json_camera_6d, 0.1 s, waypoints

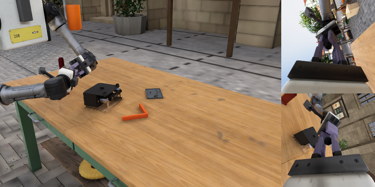R -305 -88 1126, 12 -39 91, 24 -88 -41, 20. L -302 -102 1155, -12 39 -91, 51 81 28, 30. Base. Camera 1363, -2 -92 -39
{"right": {"position": [-0.305, -0.088, 1.126], "rotation": [-0.963, -0.270, 0.011, 0.242, -0.879, -0.412], "gripper": 0.020}, "left": {"position": [-0.302, -0.102, 1.155], "rotation": [-0.849, 0.436, 0.300, 0.514, 0.812, 0.275], "gripper": 0.030}, "base": [0.000, 0.000, 0.000]}

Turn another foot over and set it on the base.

{"right": {"position": [-0.305, -0.089, 1.126], "rotation": [-0.963, -0.270, 0.011, 0.242, -0.879, -0.412], "gripper": 0.000}, "left": {"position": [-0.302, -0.099, 1.150], "rotation": [-0.849, 0.436, 0.299, 0.514, 0.812, 0.276], "gripper": 0.030}, "base": [0.000, 0.000, 0.000]}
